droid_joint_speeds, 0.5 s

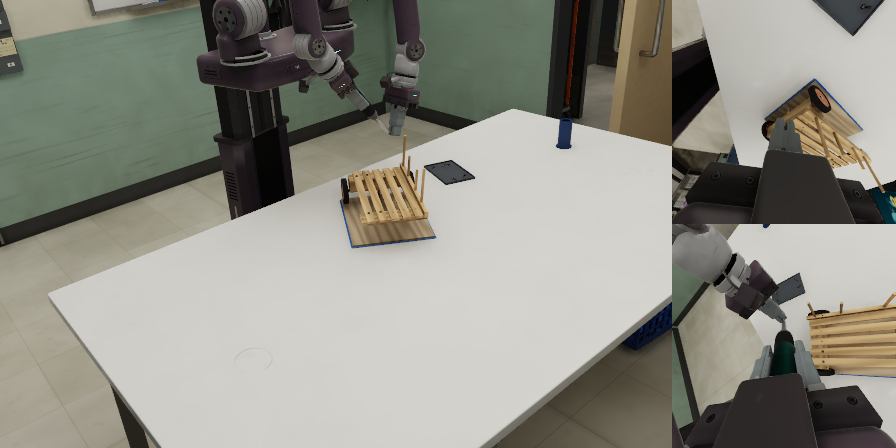R joints -8 -5 67 114 109 39 -144, 290 -23 290, 16 63 -76, 73 -59 -33, 31. L joints -6 18 70 85 63 21 19, 319 93 170, -8 -31 -95, 97 -25 0, 2. Torso joints 863. Base. Camera 1249 -1344 794, -56 68 -47, 80 60 -8

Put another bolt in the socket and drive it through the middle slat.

[0.00, 0.00, 0.00, 0.00, 0.00, 0.00, 0.00, 0.78, -0.01, -0.02, 0.00, 0.02, 0.00, 0.00, 0.01, 0.96, 0.000, 0.000, 0.000, 0.000]
